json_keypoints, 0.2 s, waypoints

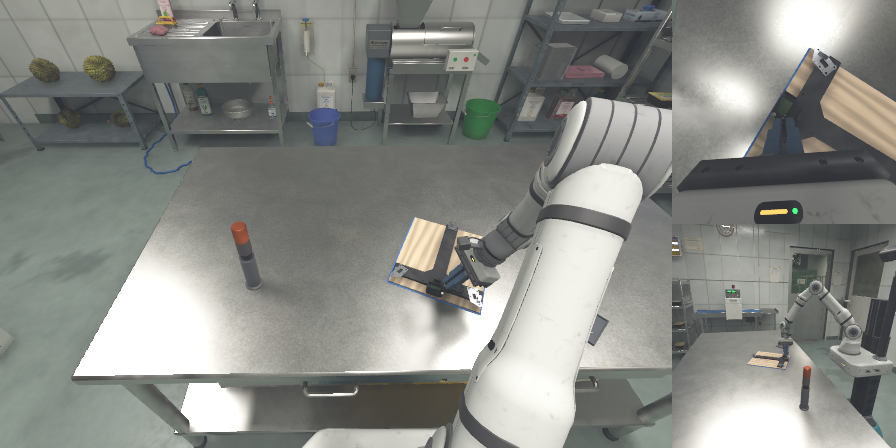R 512 -138 50, 4 44 -90, 97 18 13, 6. Base. Head 0 43. Camera 7 151 731, 73 1 -69, 1 -100 0
{"arm": {"points": [507.1, -190.7, 157.8, 498.9, -140.8, 48.2, 524.4, -136.0, 51.6]}, "base": [0.0, 0.0, 0.000], "head": [0.008, 0.756]}

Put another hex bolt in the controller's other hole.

{"arm": {"points": [506.8, -191.1, 151.3, 500.1, -140.7, 42.0, 523.4, -136.3, 45.2]}, "base": [-0.1, 0.0, 0.000]}
